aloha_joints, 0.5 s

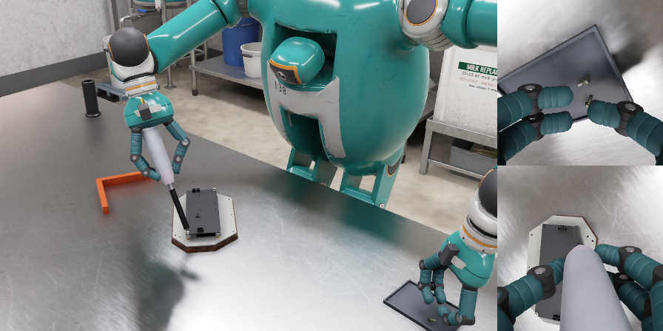R joints 66 35 -33 98 71 -94 95, 499 -44 148, 6 39 -92, 82 -55 -18, 18, tips 0 -17 143, 12 20 145, -12 16 145. L joints 44 97 -62 102 -73 47 59, 375 454 22, 8 -23 -97, 64 76 -13, 10, tips 0 14 129, 12 -13 131, -12 -13 131. Torso joints 457. Base. Camera 1029 642 608, -66 -59 -47, -66 75 -1
[0.764, 1.697, -1.088, 1.775, -1.281, 0.819, 1.031, 0.08, 0.000, 0.014, 0.129, 0.012, -0.013, 0.131, -0.012, -0.013, 0.131, 1.145, 0.612, -0.584, 1.710, 1.231, -1.640, 1.655, 0.14, 0.000, -0.017, 0.143, 0.012, 0.020, 0.145, -0.012, 0.016, 0.145, 0.457, 0.000, 0.000, 0.000]

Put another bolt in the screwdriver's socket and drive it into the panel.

[0.763, 1.694, -1.089, 1.773, -1.282, 0.820, 1.031, 0.08, 0.000, 0.015, 0.129, 0.012, -0.014, 0.131, -0.012, -0.013, 0.131, 1.443, 0.514, -0.809, 1.571, 1.240, -1.803, 1.815, 0.03, 0.000, 0.009, 0.129, 0.012, -0.007, 0.134, -0.012, -0.003, 0.137, 0.458, 0.000, 0.000, 0.000]
